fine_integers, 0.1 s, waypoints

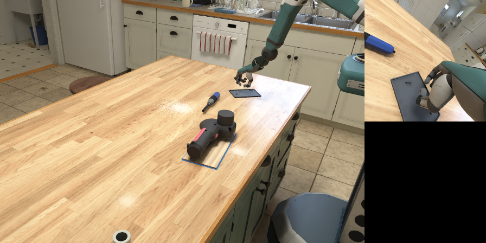R 602 -111 38, 1 4 -100, 96 -28 0, 7, tips 18 31 106, 18 63 108, 6 43 74. Base. Camera 78 1395 653, 45 -76 -47, -85 -52 4
60150,-11115,3802,-24927,-18731,-439,663,1799,3124,10613,1787,6251,10755,618,4322,7446,0,0,0

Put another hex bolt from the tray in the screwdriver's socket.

60764,-9614,2541,-25134,-18500,-623,601,1768,3099,10603,1776,6251,10756,610,4342,7378,-1,-1,0
